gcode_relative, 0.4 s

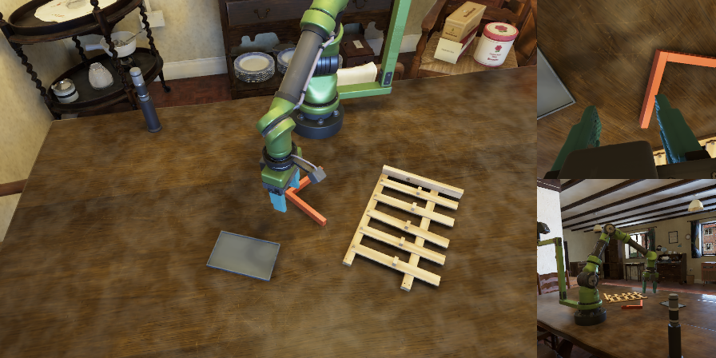R 357 -153 858, -6 10 -99, -81 58 11, 60. Camera 884 -242 1508, -66 6 -74, 14 99 -4

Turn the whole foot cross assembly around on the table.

G91 G1 X16.0 Y75.6 Z-1.0 A-3.0 B0.9 C-8.3 S59.5
